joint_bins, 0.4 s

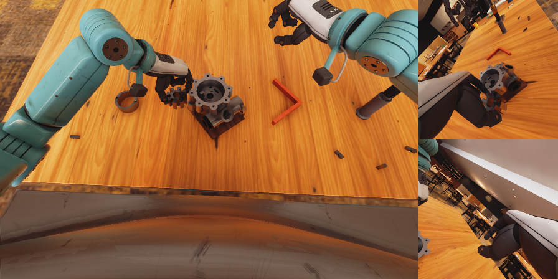R joints 46 52 -46 124 32 -40 34, 529 -129 282, 47 33 -82, 67 47 57, 9, tips 15 30 124, 15 63 125, 6 44 74. L joints 40 30 -39 114 50 -85 2, 441 104 152, -9 4 -100, -62 78 9, 31, tips 14 -15 124, 14 -79 125, 6 -45 63. Torso joints 322. Base. Head 3 66. Camera 122 3 593, 40 2 -92, 4 -100 0

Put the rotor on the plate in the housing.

128 128 128 128 128 128 128 23 128 128 128 128 128 128 128 128 128 137 102 120 122 85 107 189 43 128 128 128 128 128 128 128 128 128 128 128 128 128 128 128
